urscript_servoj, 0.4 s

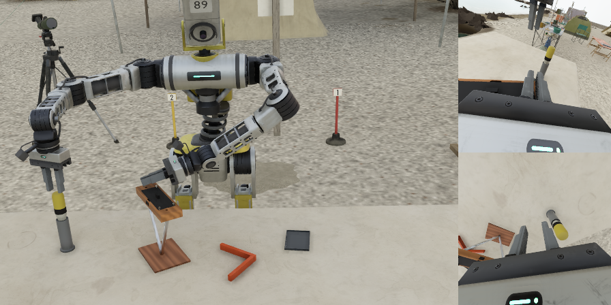R joints 88 47 -87 54 -92 91 27, 557 -407 271, 0 0 -100, -33 -94 0, 30. L joints 84 12 -121 92 -61 -22 -32, 450 -166 237, 31 -92 -23, -95 -32 0, 6. Torso joints 488. Base. Camera 1914 204 922, -92 -7 -38, -5 100 -4
servoj([1.5427, 0.8138, -1.5146, 0.9468, -1.6066, 1.5891, 0.4686]) # right
rq_move(186) # right
servoj([1.4673, 0.2033, -2.1145, 1.6125, -1.0659, -0.3842, -0.5540]) # left
rq_move(241) # left
set_torso([0.488])
set_base([0.000, 0.000, 0.0000])

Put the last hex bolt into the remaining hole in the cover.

servoj([1.4568, 0.2019, -2.1087, 1.6010, -1.0816, -0.3812, -0.5483]) # left
rq_move(247) # left
